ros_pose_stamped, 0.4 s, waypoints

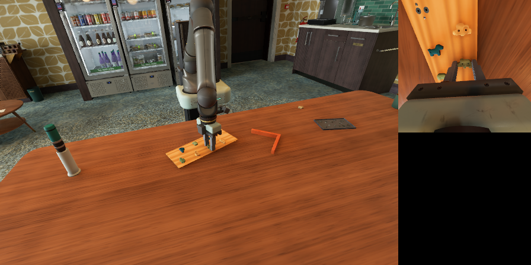R 538 -49 21, 0 0 -100, 93 36 0, 34. Base. Camera 1218 -214 522, -84 15 -53, 22 97 -8
pose: {position: {x: 0.5384, y: -0.0488, z: 0.0210}, orientation: {x: -0.565, y: -0.825, z: 0.002, w: 0.001}}
gripper: {position: 0.0340}
base: {forward: 0.0000, left: 0.0000, turn_left: 0.000}

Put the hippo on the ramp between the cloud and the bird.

pose: {position: {x: 0.5385, y: -0.0489, z: 0.0176}, orientation: {x: -0.565, y: -0.825, z: 0.001, w: 0.000}}
gripper: {position: 0.0310}
base: {forward: 0.0000, left: -0.0001, turn_left: 0.000}
